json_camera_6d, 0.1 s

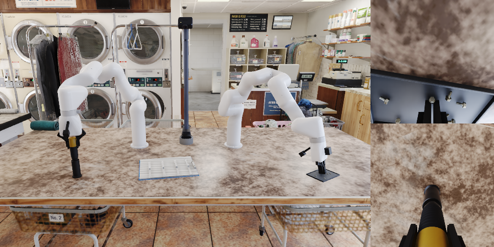R -574 101 1279, 0 96 27, -98 5 -18, 36. L 730 243 1335, 19 98 6, 74 -18 65, 2. Camera 627, 0 -96 -27
{"right": {"position": [-0.574, 0.101, 1.279], "rotation": [0.192, 0.266, -0.945, -0.981, 0.053, -0.184], "gripper": 0.036}, "left": {"position": [0.730, 0.243, 1.335], "rotation": [-0.649, 0.075, 0.757, 0.737, -0.185, 0.650], "gripper": 0.002}}

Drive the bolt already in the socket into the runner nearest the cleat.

{"right": {"position": [-0.574, 0.101, 1.279], "rotation": [0.191, 0.265, -0.945, -0.982, 0.054, -0.183], "gripper": 0.001}, "left": {"position": [0.730, 0.244, 1.335], "rotation": [-0.649, 0.075, 0.757, 0.737, -0.185, 0.650], "gripper": 0.000}}
